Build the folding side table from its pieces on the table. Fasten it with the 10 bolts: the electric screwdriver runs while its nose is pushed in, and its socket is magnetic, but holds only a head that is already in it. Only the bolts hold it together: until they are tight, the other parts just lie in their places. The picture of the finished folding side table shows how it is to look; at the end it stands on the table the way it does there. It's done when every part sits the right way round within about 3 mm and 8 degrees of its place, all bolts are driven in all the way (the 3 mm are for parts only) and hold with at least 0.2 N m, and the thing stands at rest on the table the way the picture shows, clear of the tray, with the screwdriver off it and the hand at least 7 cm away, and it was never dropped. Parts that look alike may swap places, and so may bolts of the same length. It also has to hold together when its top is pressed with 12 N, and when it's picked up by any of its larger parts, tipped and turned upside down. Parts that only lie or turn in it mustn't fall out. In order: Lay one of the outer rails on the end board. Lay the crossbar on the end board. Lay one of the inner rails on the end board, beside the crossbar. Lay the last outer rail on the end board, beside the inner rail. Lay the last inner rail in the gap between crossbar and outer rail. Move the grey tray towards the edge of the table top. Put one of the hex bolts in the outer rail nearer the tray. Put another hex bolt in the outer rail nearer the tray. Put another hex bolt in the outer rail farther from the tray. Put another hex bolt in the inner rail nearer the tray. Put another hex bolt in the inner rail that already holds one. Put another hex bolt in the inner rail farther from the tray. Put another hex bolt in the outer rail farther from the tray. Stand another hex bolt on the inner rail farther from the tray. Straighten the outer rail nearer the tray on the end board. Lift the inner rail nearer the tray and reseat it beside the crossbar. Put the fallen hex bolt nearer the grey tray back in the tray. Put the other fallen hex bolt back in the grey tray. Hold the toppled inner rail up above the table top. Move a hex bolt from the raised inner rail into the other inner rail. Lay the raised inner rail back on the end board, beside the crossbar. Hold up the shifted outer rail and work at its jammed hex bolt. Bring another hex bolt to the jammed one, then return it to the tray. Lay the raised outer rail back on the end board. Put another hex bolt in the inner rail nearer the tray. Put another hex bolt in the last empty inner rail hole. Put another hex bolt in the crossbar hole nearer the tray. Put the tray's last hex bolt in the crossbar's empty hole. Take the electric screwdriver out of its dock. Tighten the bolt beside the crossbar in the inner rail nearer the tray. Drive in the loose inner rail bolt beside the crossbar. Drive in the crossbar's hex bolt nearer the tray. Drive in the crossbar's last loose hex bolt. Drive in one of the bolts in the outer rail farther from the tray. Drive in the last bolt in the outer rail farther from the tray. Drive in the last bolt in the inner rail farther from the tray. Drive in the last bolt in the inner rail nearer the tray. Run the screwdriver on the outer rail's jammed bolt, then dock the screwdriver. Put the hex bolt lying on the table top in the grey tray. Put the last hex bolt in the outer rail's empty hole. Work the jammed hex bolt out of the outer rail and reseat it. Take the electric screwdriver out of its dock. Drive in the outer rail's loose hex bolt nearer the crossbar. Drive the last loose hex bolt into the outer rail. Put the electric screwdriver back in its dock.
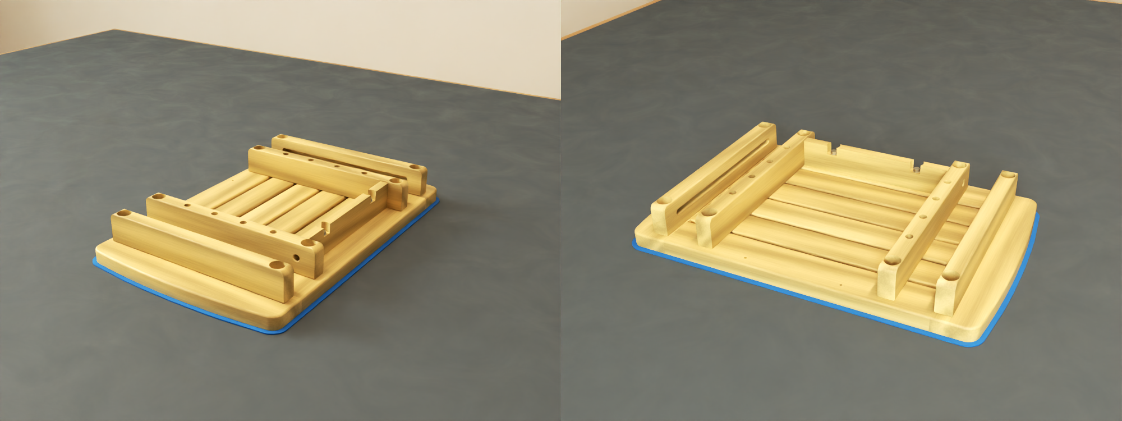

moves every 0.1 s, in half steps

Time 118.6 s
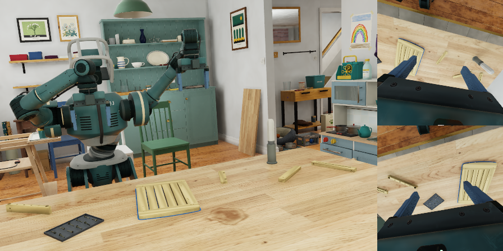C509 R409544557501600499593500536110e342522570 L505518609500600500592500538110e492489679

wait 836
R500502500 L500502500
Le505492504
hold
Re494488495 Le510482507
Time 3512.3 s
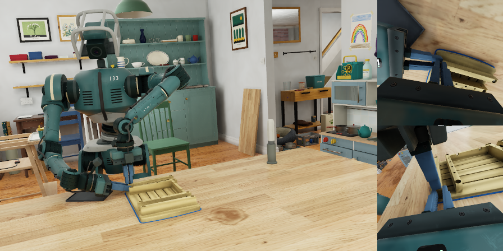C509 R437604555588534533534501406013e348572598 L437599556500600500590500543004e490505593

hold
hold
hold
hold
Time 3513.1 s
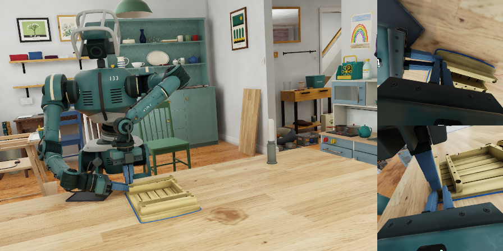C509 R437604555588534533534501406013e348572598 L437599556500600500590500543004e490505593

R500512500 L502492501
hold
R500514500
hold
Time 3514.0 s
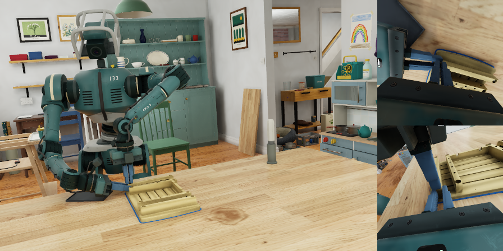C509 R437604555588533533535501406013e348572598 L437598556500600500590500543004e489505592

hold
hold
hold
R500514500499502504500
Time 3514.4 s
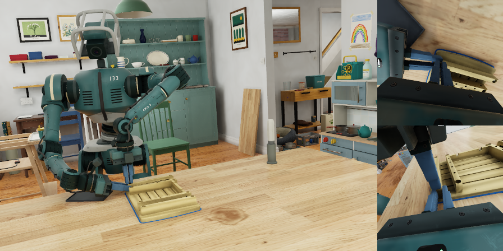C509 R437604555588533533535501406013e348572598 L437598556500600500590500543004e489505592

L501490498
hold
R498516499499502504500 L500488500
hold
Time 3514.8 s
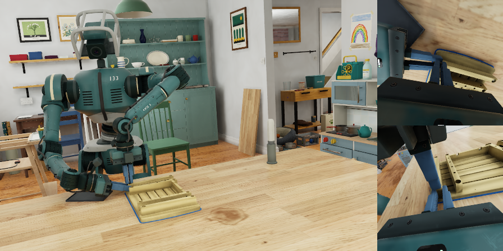C509 R437604555588534533534501406013e348572598 L437598556501600500590499543005e489504592

hold
R500518500 L501490498
hold
hold
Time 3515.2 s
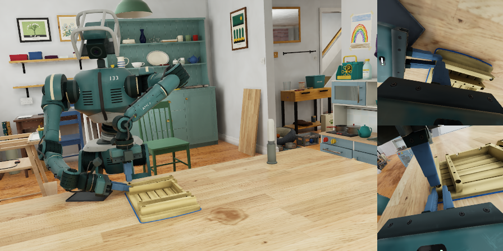C509 R437604555588534532534501406013e348572598 L437597556501600500590499543000e489503593

R501502498500500500500 L501502498500500500500
hold
hold
hold
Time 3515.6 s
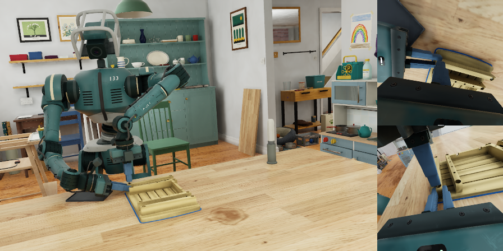C509 R437604555588534533534501406013e348572598 L437597556501600500590499543000e489504593

hold
hold
hold
hold
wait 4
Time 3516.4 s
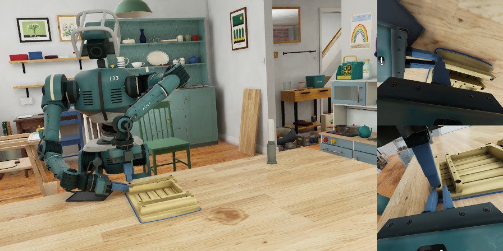C509 R437604555588534533534501406013e348572598 L437597556501600500590499543000e489503593

hold
hold
hold
hold
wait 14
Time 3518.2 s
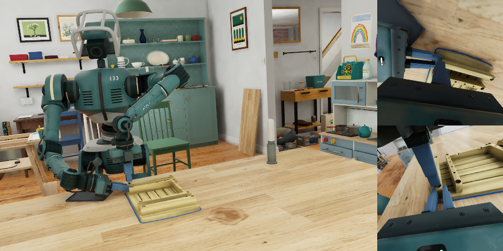C509 R437604555588534533534501406013e348572598 L437597556501600500590499543000e489503593

hold
hold
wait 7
L500498500
L500496500
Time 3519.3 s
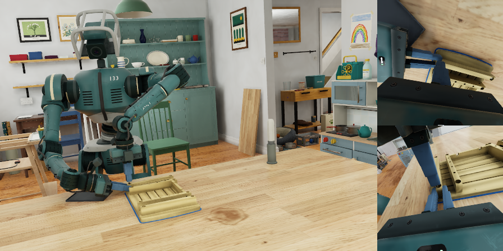C509 R437604555588534533534501406013e348572598 L437596556501600500590499543000e489503593

L500492500500500500514
L500492500500500500510
L500492500
L500490500
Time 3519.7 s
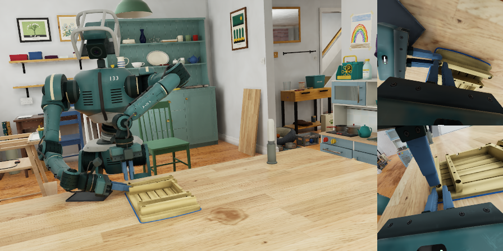C509 R437604555588534533534501406013e348572598 L437595556501600500590499543010e490503593

L500490500
hold
hold
L500500500
hold
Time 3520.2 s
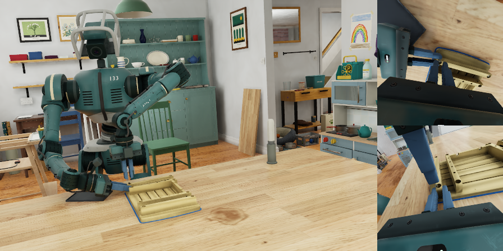C509 R437604555588534533534501406013e348572598 L437593556501600500590499543010e490502593

hold
hold
hold
hold
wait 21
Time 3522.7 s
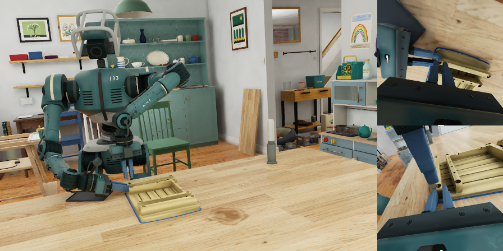C509 R437604555588534533534501406013e348572598 L437593556501600500590499543010e490502593

hold
hold
hold
hold
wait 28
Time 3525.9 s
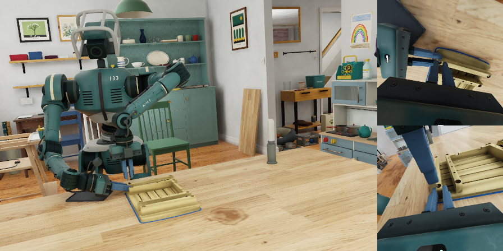C509 R437604555588534533534501406013e348572598 L437593556501600500590499543010e490502593

hold
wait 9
L500500500502500501490
L510504503502508501500
L524510508500516500500
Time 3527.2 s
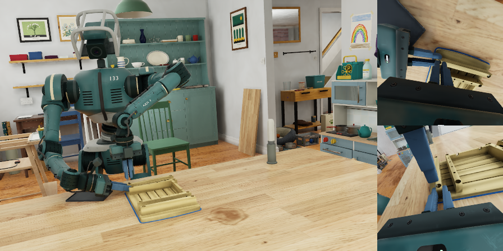C509 R437604555588534533534501406013e348572598 L438594557501600500591499541000e491502594

L526518509500514500500
L520522507
L510518503500502500500
L504508501
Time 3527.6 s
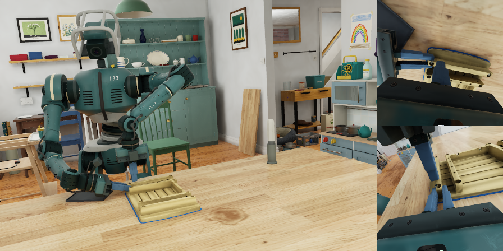C509 R437604555588534533534501406013e348572598 L442597558501600500594499535000e494504595

hold
hold
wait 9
L500504500
hold
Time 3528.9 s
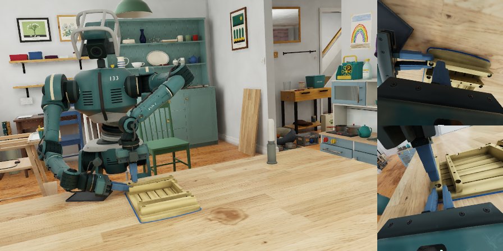C509 R437604555588534533534501406013e348572598 L442598558501600500594499535000e494504595

L502506501
hold
L500504500
L500504497
L500504497
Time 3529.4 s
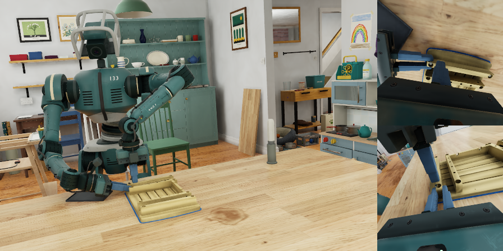C509 R437604555588534533534501406013e348572598 L442599558501600500594499535000e494505595

L500504497
L500506497
L500508497e504512501
L500510497
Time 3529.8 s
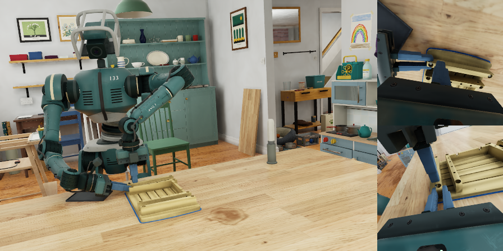C509 R437604555588534532534501406013e348572598 L442599558501600500594499535000e494506595

L500512497e506516502
hold
L501514498
hold
hold
